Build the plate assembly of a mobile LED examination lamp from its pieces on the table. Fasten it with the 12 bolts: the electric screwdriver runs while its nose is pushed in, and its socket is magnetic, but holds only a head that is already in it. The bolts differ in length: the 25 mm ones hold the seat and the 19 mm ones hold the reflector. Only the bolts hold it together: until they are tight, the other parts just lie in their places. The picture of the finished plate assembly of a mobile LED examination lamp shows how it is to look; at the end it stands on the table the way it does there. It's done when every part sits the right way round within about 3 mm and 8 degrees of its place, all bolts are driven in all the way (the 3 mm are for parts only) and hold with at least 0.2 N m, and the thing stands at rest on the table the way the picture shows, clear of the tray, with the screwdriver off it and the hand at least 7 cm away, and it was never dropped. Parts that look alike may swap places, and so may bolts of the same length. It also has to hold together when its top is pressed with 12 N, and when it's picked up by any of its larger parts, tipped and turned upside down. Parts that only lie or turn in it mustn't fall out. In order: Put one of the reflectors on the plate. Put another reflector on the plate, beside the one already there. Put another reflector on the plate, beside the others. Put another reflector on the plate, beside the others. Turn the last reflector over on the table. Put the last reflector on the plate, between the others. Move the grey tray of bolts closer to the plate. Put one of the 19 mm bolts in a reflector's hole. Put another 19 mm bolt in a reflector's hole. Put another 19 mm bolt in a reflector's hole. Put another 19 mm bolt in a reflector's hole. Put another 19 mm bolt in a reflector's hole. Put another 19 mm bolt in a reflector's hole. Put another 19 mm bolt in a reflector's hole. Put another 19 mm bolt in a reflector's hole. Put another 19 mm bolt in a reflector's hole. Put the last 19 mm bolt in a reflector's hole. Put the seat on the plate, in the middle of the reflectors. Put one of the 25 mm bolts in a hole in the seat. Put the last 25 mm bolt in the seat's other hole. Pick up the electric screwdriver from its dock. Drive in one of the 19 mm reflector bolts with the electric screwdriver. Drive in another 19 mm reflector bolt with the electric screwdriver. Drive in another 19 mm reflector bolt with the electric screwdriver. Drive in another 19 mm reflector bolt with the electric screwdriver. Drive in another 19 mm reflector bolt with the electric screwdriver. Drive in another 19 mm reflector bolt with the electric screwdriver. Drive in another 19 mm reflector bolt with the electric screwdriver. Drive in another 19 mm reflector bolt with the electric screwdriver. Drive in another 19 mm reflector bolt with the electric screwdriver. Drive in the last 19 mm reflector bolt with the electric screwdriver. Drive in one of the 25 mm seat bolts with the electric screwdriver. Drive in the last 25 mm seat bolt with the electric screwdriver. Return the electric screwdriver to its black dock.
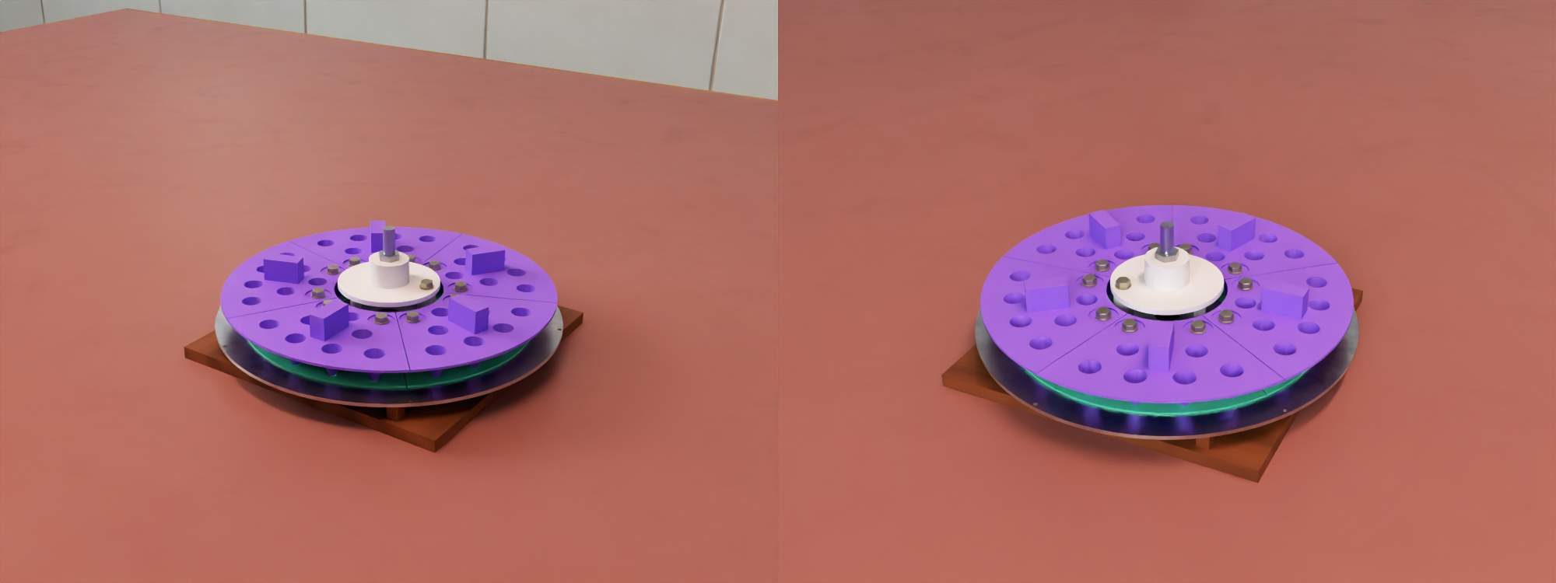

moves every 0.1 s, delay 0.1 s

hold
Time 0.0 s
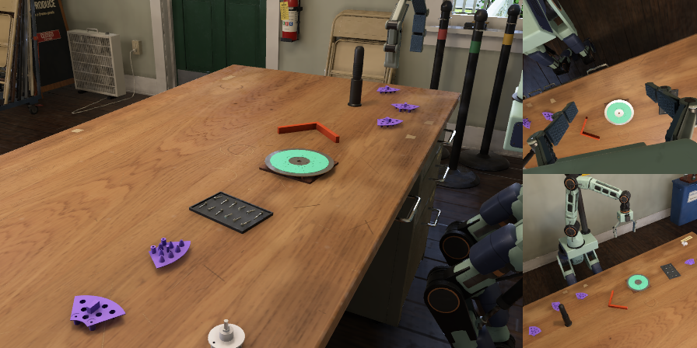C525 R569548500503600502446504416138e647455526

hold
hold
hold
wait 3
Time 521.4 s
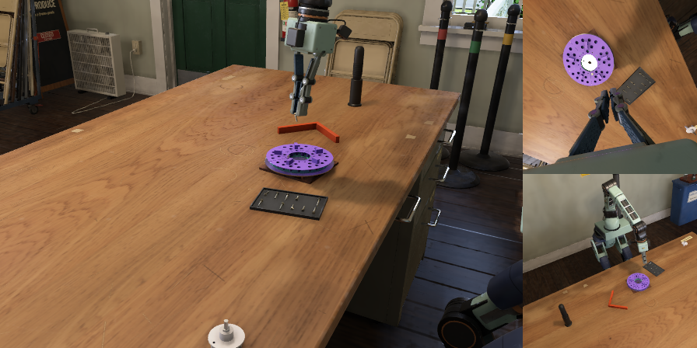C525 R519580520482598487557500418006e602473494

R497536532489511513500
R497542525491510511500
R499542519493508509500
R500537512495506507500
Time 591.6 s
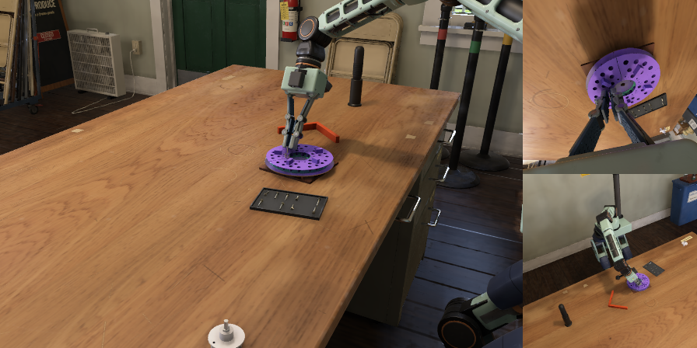C525 R517609543478588457583494445006e594512522

hold
hold
hold
hold
hold
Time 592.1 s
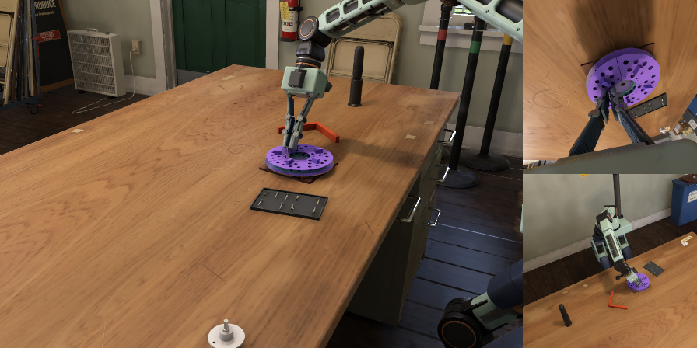C525 R517609543478588457583494445006e594512522

hold
hold
hold
hold
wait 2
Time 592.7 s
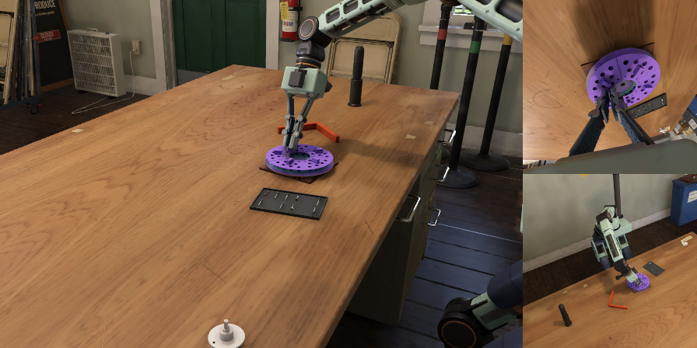C525 R517609543478588457583494445006e594512522

hold
hold
hold
hold
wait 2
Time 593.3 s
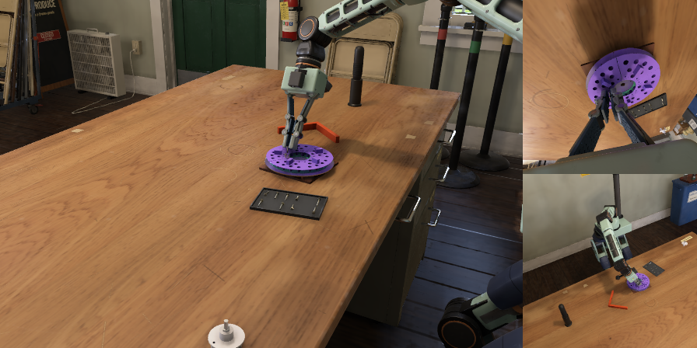C525 R517609543478588457583494445006e594512522

hold
hold
hold
hold
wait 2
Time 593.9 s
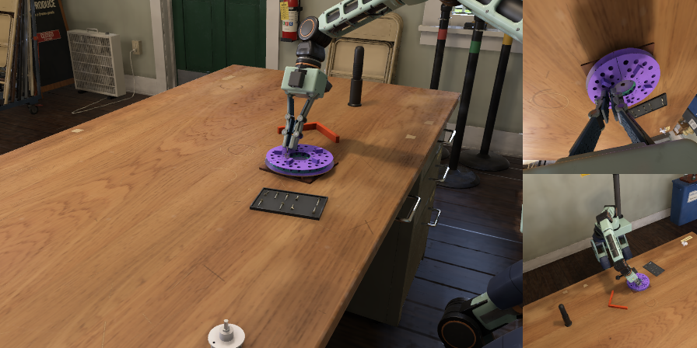C525 R517609543478588457583494445006e594512522

hold
hold
hold
hold
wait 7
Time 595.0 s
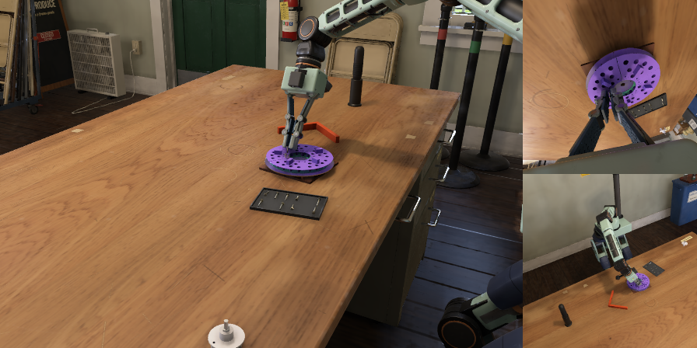C525 R517609543478588457583494445006e594512522

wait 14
R500500500500500500505
hold
hold
hold
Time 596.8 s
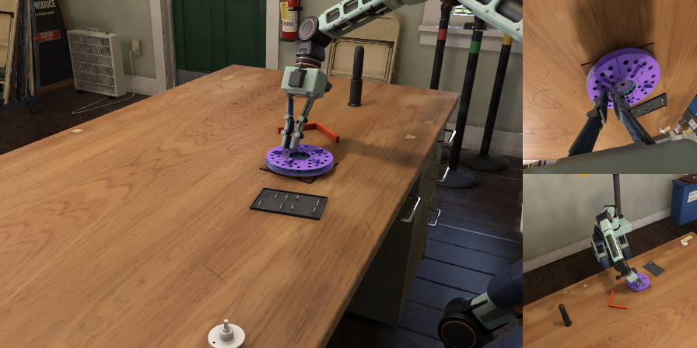C525 R517609543478588457583494445011e594512522

hold
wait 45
R500498499
R500495499
R500492500
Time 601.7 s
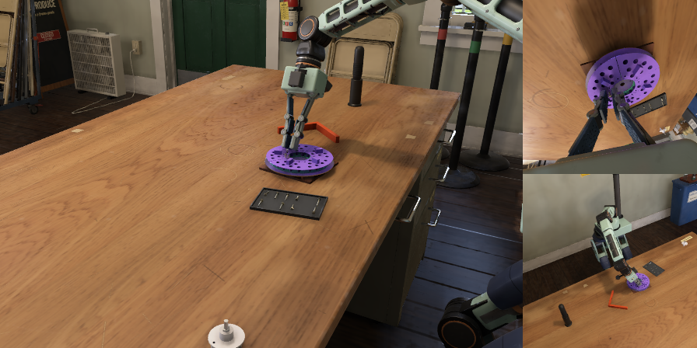C525 R517608543478588457583494444011e595511522

R500488499501500500500
R500483495503499498500
R501480489507498497500
R500478482512498495500
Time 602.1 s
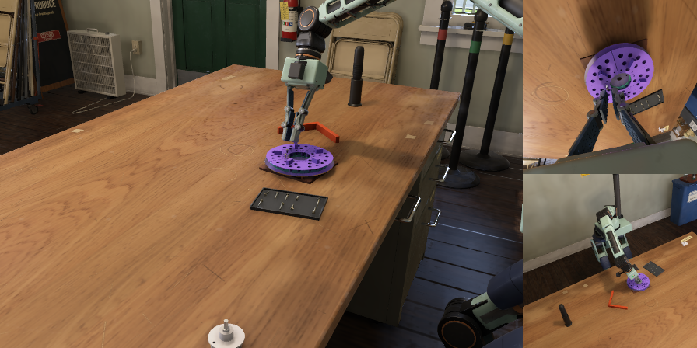C525 R518601540481591464584495445011e595503519

R501478476516497492505
R500482470520496490500
R500487466523495489500
R501492464524495489500
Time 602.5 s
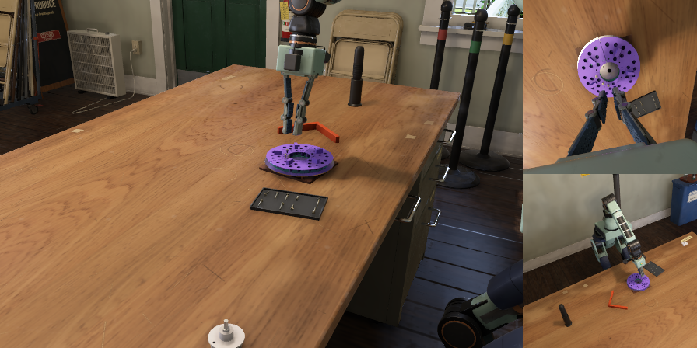C525 R518594528494599489586499449016e590484500

R500497464524495488506
R500501465524496488500
R499504465524496489500
R500507464524495489500
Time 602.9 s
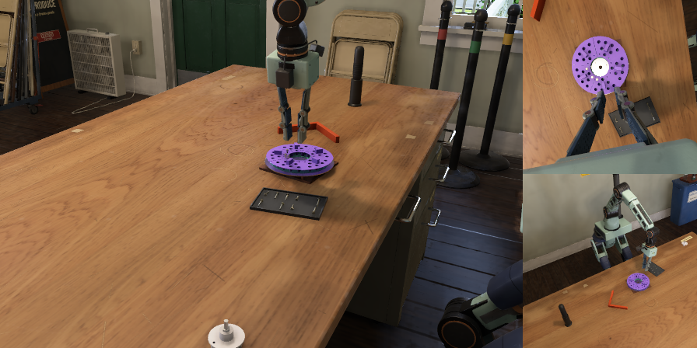C525 R518594511511595529590503456022e580476476

R500511463524495488500
R499516463524495488500
R499521464524496489500
R500524467523496490500
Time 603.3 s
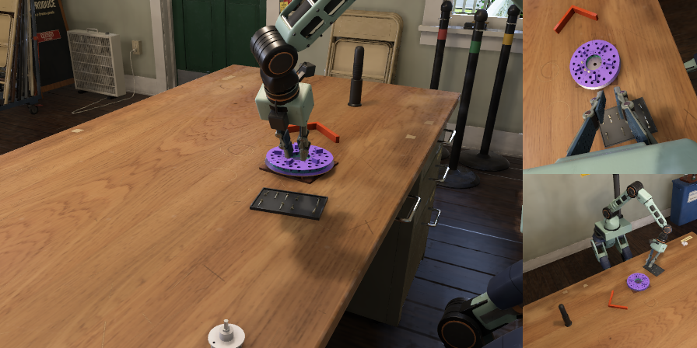C525 R517601495523576561593502463022e566484455

R501526470521496491500
R501524476516497492500
R500519484511498495500
R500513491506498497500
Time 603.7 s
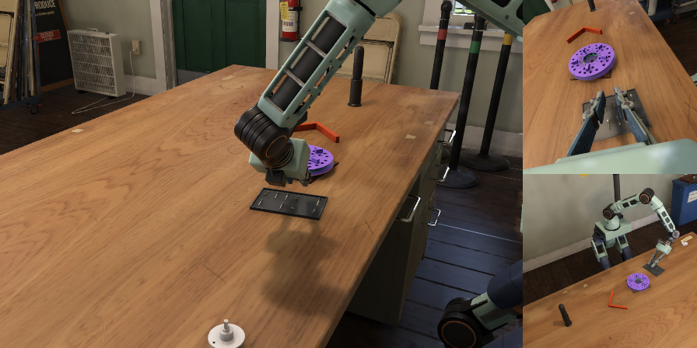C525 R517610487527559576594500467022e555501439

R500508496
R500503499500500500500
hold
R500500500500500500500
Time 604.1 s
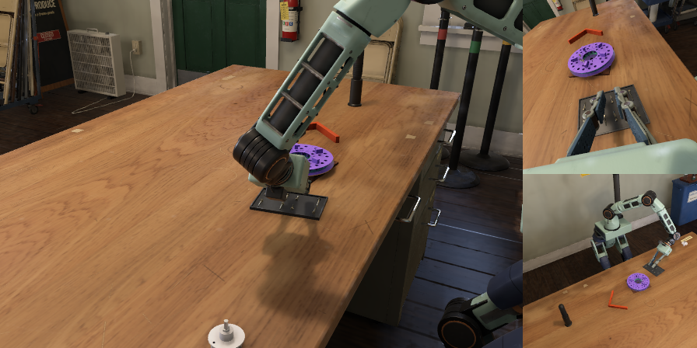C525 R517612485526557578595500468022e554503437

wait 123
R500503500500501500500
R500505500500503500490
R500508500500504500500
R500509500500503500500
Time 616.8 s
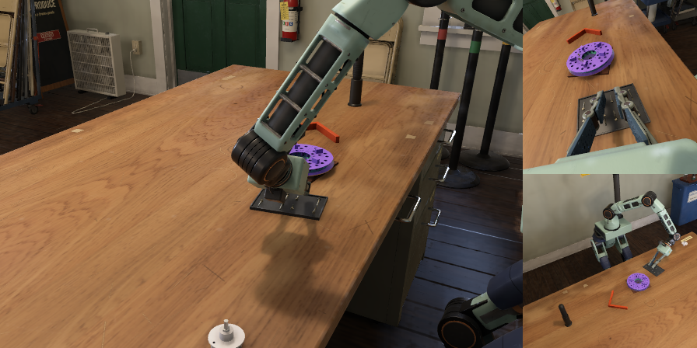C525 R517614486529557577593500464012e552506438

R499509500
R499506500500501500500
R499504500
R500503500
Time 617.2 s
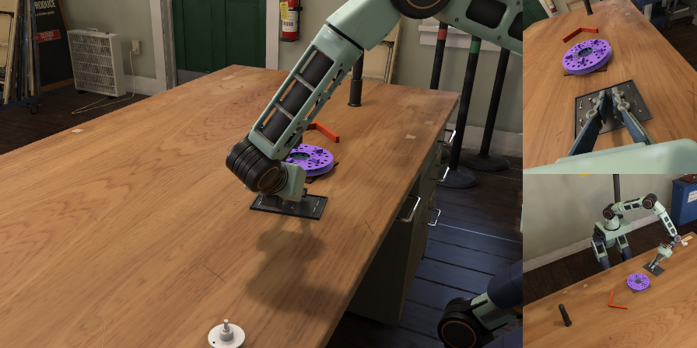C525 R517616486531557576593500463012e551509438

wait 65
R500501500
R500500500
hold
hold
hold
R500501501
R500502500
hold
hold
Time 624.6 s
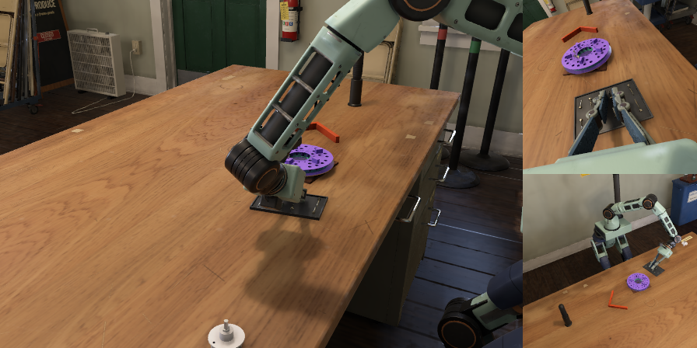C525 R517617486531557576593500463012e551509438

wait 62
R500502500500500500494
hold
hold
hold
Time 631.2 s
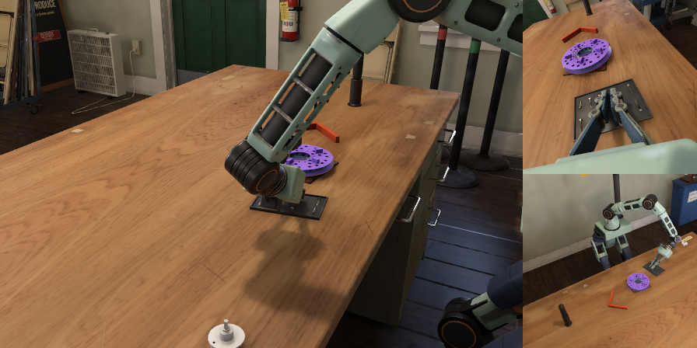C525 R517617486531557576593500463001e551510438

R500500500
hold
hold
R500502500
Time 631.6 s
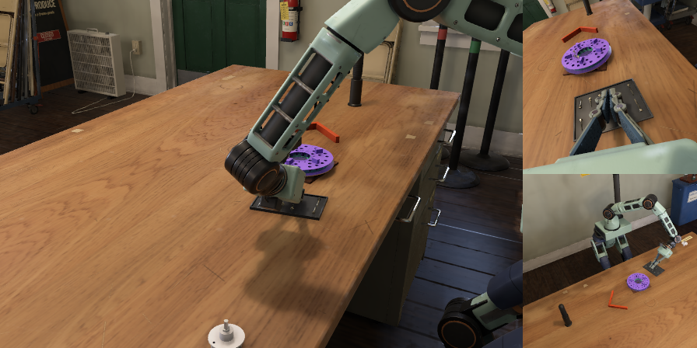C525 R517617485531557576593500463002e551509438

hold
R500500500
hold
hold
